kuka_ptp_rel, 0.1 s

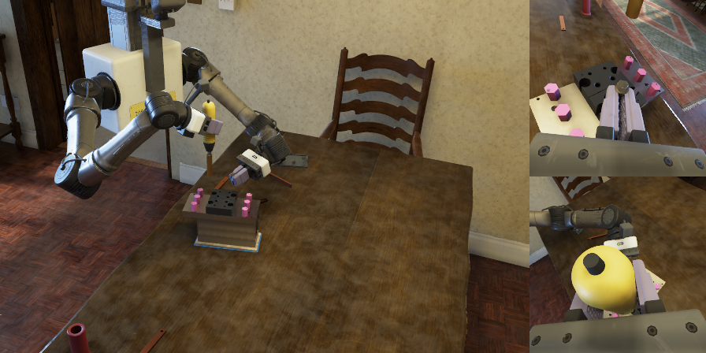R joints 69 40 -33 97 -72 79 -27, 553 -174 404, 15 87 -47, 98 -17 0, 35. L joints 56 12 -49 79 104 -64 127, 566 -87 197, -14 -94 -31, -99 14 4, 5. Torso joints 492. Base. Camera 1512 -1136 1046, -54 67 -51, 77 64 4

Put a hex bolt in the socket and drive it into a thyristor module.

R: GRIP(19.6)
L: PTP_REL {A1 -0.15, A2 -1.97, A3 0.08, A4 -1.01, A5 -0.03, A6 0.90, A7 -0.87}
L: GRIP(0.0)
